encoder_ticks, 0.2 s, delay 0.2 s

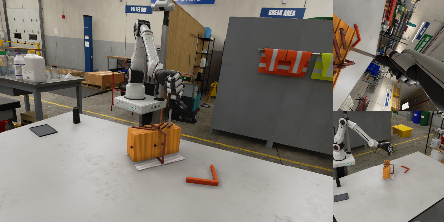R joints -55 14 116 2 -32 -63, 500 594 310, 89 33 -32, -33 94 5, 0, tips 91 136 113, 31 56 105, 8 51 79, -17 53 73, -42 62 70. Torso joints 482. Base. Camera 1173 1024 503, -81 -51 -30, -56 82 10
1417,2213,3366,2067,1683,1332,0,91,136,113,31,56,105,8,51,79,-17,53,73,-42,62,70,482,0,0,2048

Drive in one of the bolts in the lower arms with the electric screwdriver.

1416,2214,3368,2072,1677,1330,0,91,135,113,31,58,99,8,54,79,-17,55,72,-42,63,70,482,0,0,2048
